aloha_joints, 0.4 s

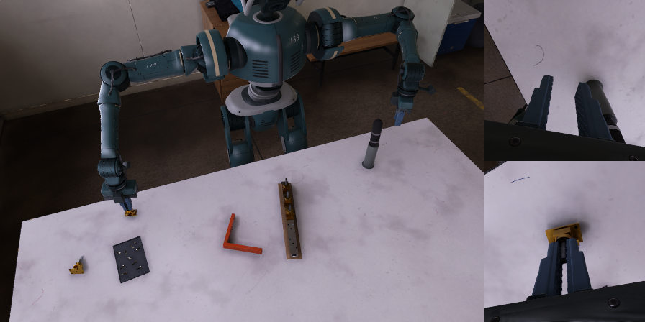R joints 41 94 -80 81 -80 53 -3, 277 -624 50, -1 0 -100, 22 98 0, 7. L joints 113 99 -123 124 -98 83 -94, 302 421 171, 0 -1 -100, 86 -50 1, 26. Torso joints 422. Base. Camera 1199 -412 1123, -67 16 -72, 29 96 -5
[1.970, 1.725, -2.140, 2.163, -1.715, 1.454, -1.637, 0.24, 0.722, 1.633, -1.397, 1.418, -1.398, 0.928, -0.048, 0.06, 0.422, 0.000, 0.000, 0.000]

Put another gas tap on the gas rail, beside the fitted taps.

[1.970, 1.725, -2.140, 2.162, -1.715, 1.454, -1.637, 0.24, 0.752, 1.672, -1.326, 1.566, -1.476, 1.014, 0.000, 0.00, 0.422, 0.000, 0.000, 0.000]
